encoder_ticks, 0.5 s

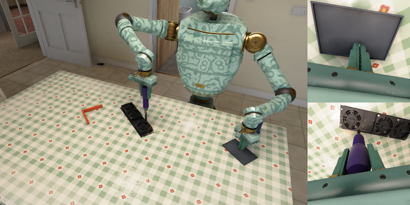R joints 122 42 -124 107 126 -81 93, 477 -219 206, 1 0 -100, -22 -98 0, 37. L joints 32 45 -36 101 88 -115 -149, 440 309 15, -1 0 -100, -66 -75 0, 2. Torso joints 308. Base. Camera 1306 205 821, -74 -34 -58, -42 91 1
3442,2523,633,3265,3479,1126,3106,37,2412,2558,1636,3197,3047,739,347,2,308,0,0,2048

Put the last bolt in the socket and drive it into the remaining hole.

3444,2523,633,3266,3479,1125,3106,27,2411,2558,1637,3195,3047,742,340,5,308,0,0,2048
